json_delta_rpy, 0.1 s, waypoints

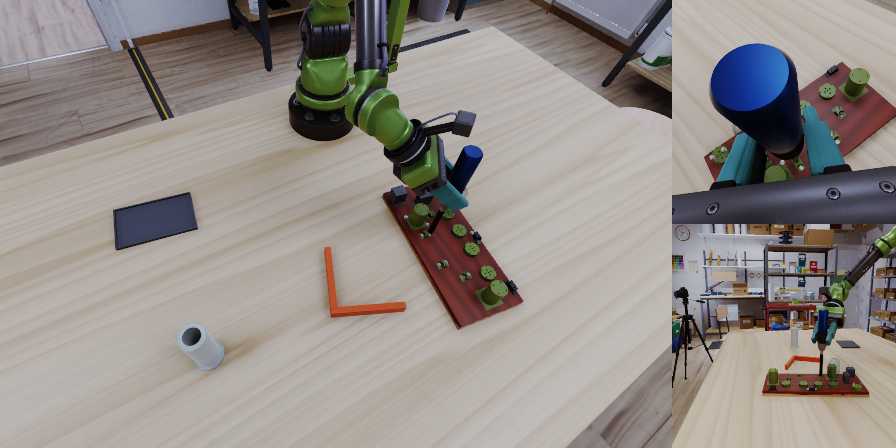R 425 11 151, 47 59 -65, 79 -62 1, 37. Camera 622 -380 588, -45 34 -83, 52 85 7

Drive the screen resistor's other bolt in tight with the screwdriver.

{"arm": {"position": {"x": -1.1, "y": -0.1, "z": -1.0}, "rotation": {"roll": 0.6, "pitch": -0.1, "yaw": -0.2}, "grip": 0.01}}
